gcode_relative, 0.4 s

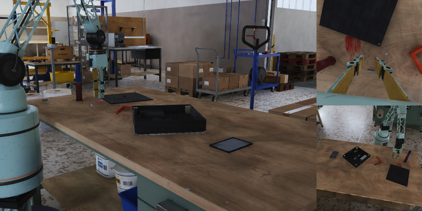R 606 -222 70, 2 -1 -100, -67 -74 -1, 46. Base. Camera -1205 -882 419, 96 15 -22, 16 -99 0

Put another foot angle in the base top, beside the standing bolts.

G91 G1 X-33.2 Y9.9 Z-0.2 A-0.1 B0.3 C-2.5 S46.0
